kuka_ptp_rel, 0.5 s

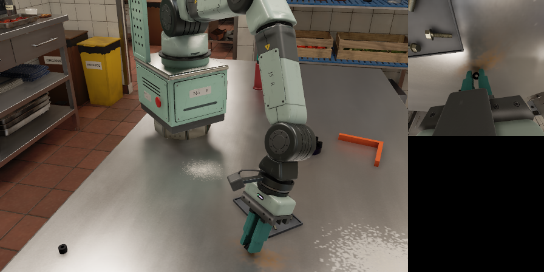R joints 92 69 -11 77 -17 33 -82, -166 -591 787, -34 0 -94, 0 -100 0, 15. Camera -540 -1012 1318, 47 76 -46, 85 -53 0

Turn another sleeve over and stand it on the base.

PTP_REL {A1 -11.37, A2 5.93, A3 -11.00, A4 -1.39, A5 -3.51, A6 1.26, A7 12.04}
GRIP(0.4)
